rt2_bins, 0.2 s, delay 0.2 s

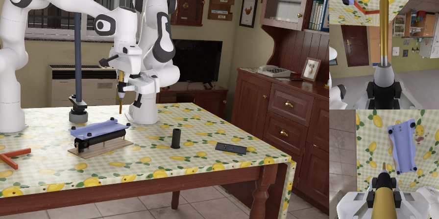R 511 39 347, 0 -1 -100, -98 -17 0, 31. L 510 41 308, 17 -97 -17, 99 17 0, 31. Camera 2086 -572 699, -85 44 -27, 44 89 9

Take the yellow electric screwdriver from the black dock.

0 128 128 128 128 128 128 255 128 128 128 128 128 128 66
